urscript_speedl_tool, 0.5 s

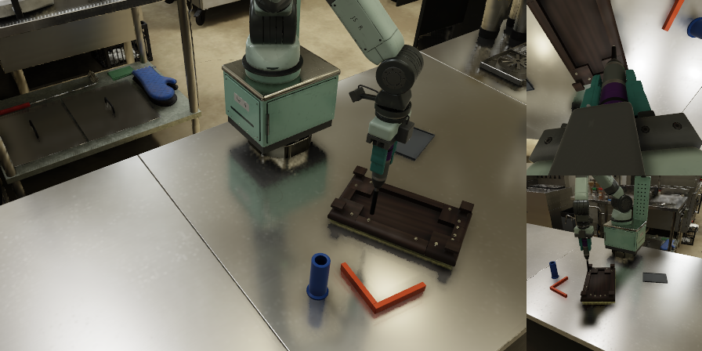R 254 662 815, 1 100 1, -60 1 -80, 33. Camera 882, 0 65 76, 100 0 0

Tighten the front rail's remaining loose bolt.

speedl(in_tool([-0.004, 0.000, 0.006, 0.00, 0.00, 0.00]), a=5)
rq_move(192)
